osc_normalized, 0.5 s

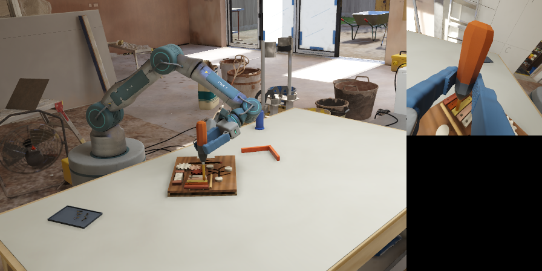R 592 48 162, -12 -94 -33, -99 12 0, 33. Base. Camera 1688 -878 713, -71 62 -34, 67 74 -5

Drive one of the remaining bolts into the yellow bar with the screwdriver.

[0.001, -0.001, 0.037, -0.001, -0.002, 0.038, 0.57, 0.000, 0.000, 0.000]
